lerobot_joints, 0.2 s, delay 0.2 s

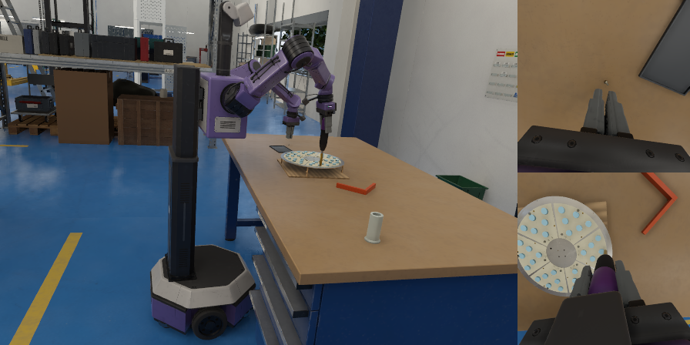R joints 147 34 39 112 -38 -74 74, 490 -174 226, 17 -1 -99, -3 -100 0, 35. L joints 120 34 11 67 -18 -65 119, 578 457 53, -1 4 -100, -97 -26 0, 8. Torso joints 685. Base. Camera -311 -1701 523, 30 91 -29, 95 -29 8
{"right_j1.pos": 147.2, "right_j2.pos": 34.4, "right_j3.pos": 39.2, "right_j4.pos": 111.8, "right_j5.pos": -38.1, "right_j6.pos": -73.6, "right_j7.pos": 74.1, "right_grip.pos": 38, "left_j1.pos": 119.7, "left_j2.pos": 34.3, "left_j3.pos": 11.0, "left_j4.pos": 67.2, "left_j5.pos": -18.4, "left_j6.pos": -64.7, "left_j7.pos": 119.4, "left_grip.pos": 8, "t1.pos": 684.9, "forward.pos": 0.0, "left.pos": 0.0, "turn_left.pos": 0.0}

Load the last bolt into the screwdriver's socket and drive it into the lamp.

{"right_j1.pos": 147.3, "right_j2.pos": 34.5, "right_j3.pos": 39.3, "right_j4.pos": 111.8, "right_j5.pos": -37.8, "right_j6.pos": -73.8, "right_j7.pos": 74.1, "right_grip.pos": 0, "left_j1.pos": 118.7, "left_j2.pos": 28.9, "left_j3.pos": 3.0, "left_j4.pos": 67.1, "left_j5.pos": -7.6, "left_j6.pos": -62.5, "left_j7.pos": 151.8, "left_grip.pos": 9, "t1.pos": 685.0, "forward.pos": -0.1, "left.pos": 0.0, "turn_left.pos": 0.0}
